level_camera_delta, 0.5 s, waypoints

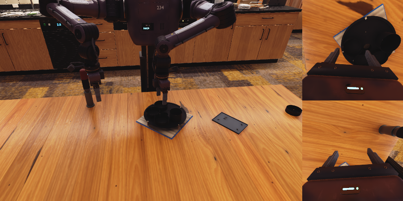R -263 490 801, 0 100 0, -35 0 94, 92. L 48 568 878, 0 100 0, 30 0 -95, 82. Base. Camera 1420, -1 55 83, 100 1 0

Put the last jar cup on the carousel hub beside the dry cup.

R499499500500500499500 L500480500499499501500 B500499500
